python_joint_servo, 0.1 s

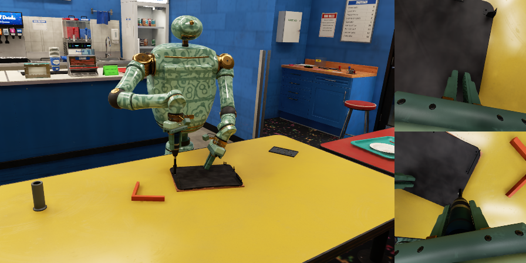R joints 65 37 -66 96 105 -118 63, 492 -191 157, 2 0 -100, 50 -87 0, 36. L joints 36 -5 -30 68 68 -106 145, 475 -24 30, -7 -42 -90, -99 17 0, 12. Torso joints 350. Base. Camera 1794 -624 661, -88 36 -30, 37 93 3
right.servo_j([1.143, 0.638, -1.151, 1.682, 1.841, -2.067, 1.107])
right.gripper.move(0.036)
left.servo_j([0.629, -0.084, -0.517, 1.195, 1.183, -1.856, 2.524])
left.gripper.move(0.012)
torso.move(0.350)
base.move(0.000, 0.000, 0.000)

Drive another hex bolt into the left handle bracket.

right.servo_j([1.142, 0.639, -1.149, 1.679, 1.841, -2.067, 1.102])
right.gripper.move(0.000)
left.servo_j([0.628, -0.084, -0.518, 1.189, 1.180, -1.851, 2.520])
